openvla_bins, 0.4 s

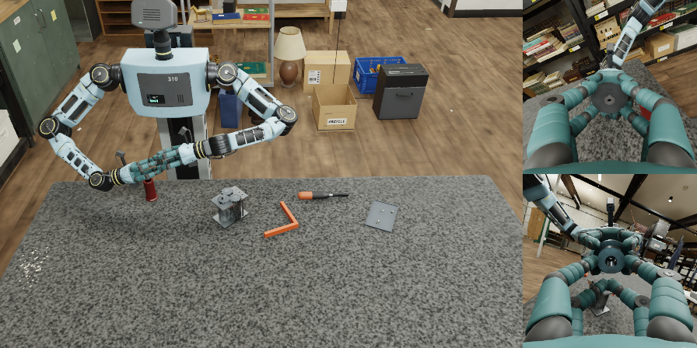R -362 -27 1503, 95 -24 -18, -9 32 -94, 29, tips 19 -21 130, 19 24 130, -19 2 129, -19 -9 129. L -350 -48 1493, -96 23 17, 9 -32 94, 28, tips 20 21 130, 19 -23 130, -19 -23 130, -19 22 130. Base. Camera 1146, 0 -77 -63

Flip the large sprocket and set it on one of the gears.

128 128 128 128 128 128 124 128 110 130 128 148 131 128 153 133 128 105 133 128 128 128 128 128 128 30 128 129 129 128 128 128 128 128 129 128 128 129 128 128 128
